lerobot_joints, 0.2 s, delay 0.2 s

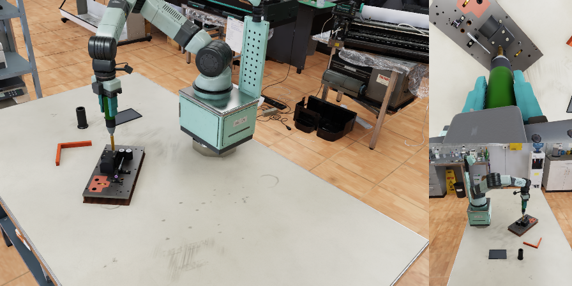R joints 63 55 81 114 119 -70 -148, 424 -99 264, 0 0 -100, 19 -98 1, 34. Camera 1001 1020 933, -59 -60 -54, -74 68 5
{"j1.pos": 62.7, "j2.pos": 55.4, "j3.pos": 80.7, "j4.pos": 113.6, "j5.pos": 119.4, "j6.pos": -69.5, "j7.pos": -148.1, "grip.pos": 37}

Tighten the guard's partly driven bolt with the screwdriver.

{"j1.pos": 62.6, "j2.pos": 55.6, "j3.pos": 80.5, "j4.pos": 113.7, "j5.pos": 119.2, "j6.pos": -69.3, "j7.pos": -147.9, "grip.pos": 27}
